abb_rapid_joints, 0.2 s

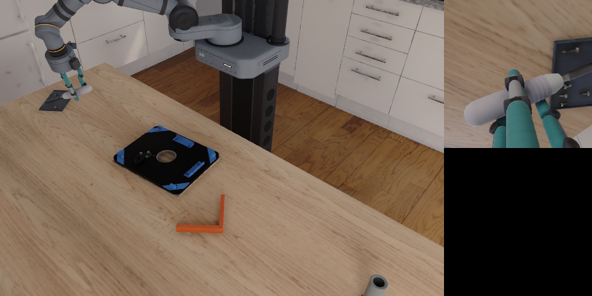R joints 33 1 58 72 -30 67 -120, 521 -372 823, -19 -9 -98, 95 -27 -15, 45. Torso joints 731. Base. Camera 1132 963 1651, -57 -52 -64, -67 74 0
MoveAbsJ [33.1,0.9,57.5,72.0,-30.5,66.8,-119.6], vmax, fine, tool0;
g_MoveTo 44.6;
Set_torso [731.1];
Set_base [0.0,0.0,0.0];

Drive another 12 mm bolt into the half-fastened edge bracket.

MoveAbsJ [33.1,0.4,53.1,73.9,-29.4,71.8,-122.6], vmax, fine, tool0;
g_MoveTo 30.3;
Set_base [0.0,0.1,0.0];
